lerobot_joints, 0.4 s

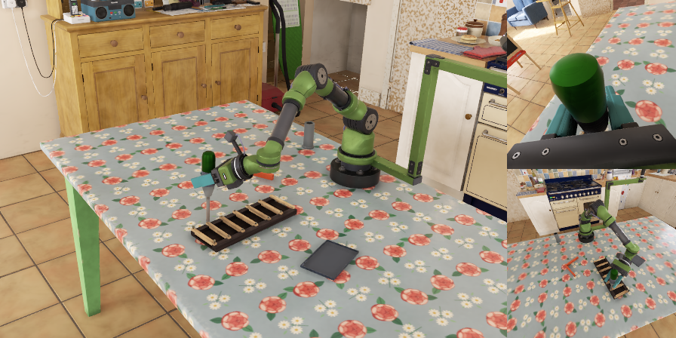R joints -4 50 22 77 -114 89 -83, 596 -14 152, 47 -76 -44, -86 -50 -5, 42. Camera 1245 1129 814, -53 -73 -43, -82 58 2
{"j1.pos": -3.7, "j2.pos": 49.6, "j3.pos": 21.7, "j4.pos": 77.5, "j5.pos": -114.4, "j6.pos": 88.5, "j7.pos": -82.5, "grip.pos": 45}

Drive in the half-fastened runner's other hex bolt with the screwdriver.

{"j1.pos": -3.7, "j2.pos": 49.9, "j3.pos": 21.6, "j4.pos": 77.5, "j5.pos": -114.4, "j6.pos": 88.4, "j7.pos": -82.1, "grip.pos": 35}
